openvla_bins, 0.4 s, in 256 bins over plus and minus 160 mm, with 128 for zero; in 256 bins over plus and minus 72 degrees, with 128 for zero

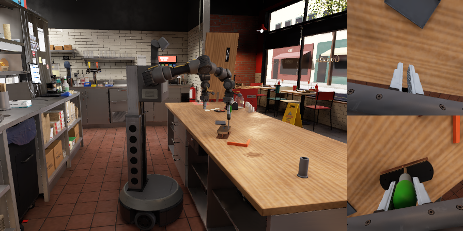R 419 -25 1805, 4 98 18, -43 18 -88, 35. L 288 -71 2213, 1 98 19, 13 19 -97, 11. Base. Camera 1272, 0 -98 -19

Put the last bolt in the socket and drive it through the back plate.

128 128 128 128 128 128 0 128 128 128 128 128 128 26 128 128 128
